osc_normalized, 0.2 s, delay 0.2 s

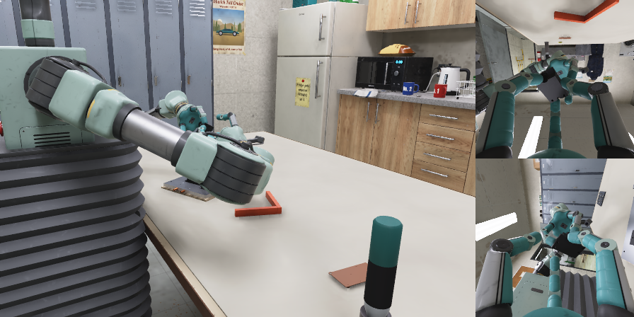R 453 -37 221, 0 97 23, -48 20 -85, 49, tips 0 -32 147, 29 16 146, -28 16 146. L 439 13 202, -2 -97 -25, 88 11 -47, 38, tips 0 19 146, 27 -14 146, -28 -15 146. Base. Camera -10 -979 421, 48 83 -27, 87 -50 1

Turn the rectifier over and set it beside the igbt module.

[-0.017, -0.145, 0.020, -0.196, 0.009, -0.002, 0.30, 0.000, 0.000, 0.000, 0.000, 0.000, 0.000, 0.000, 0.000, 0.000, -0.018, 0.010, -0.036, 0.105, -0.256, -0.094, 0.67, 0.000, 0.000, 0.000, 0.000, 0.000, 0.000, 0.000, 0.000, 0.000, 0.000, 0.000, 0.000]
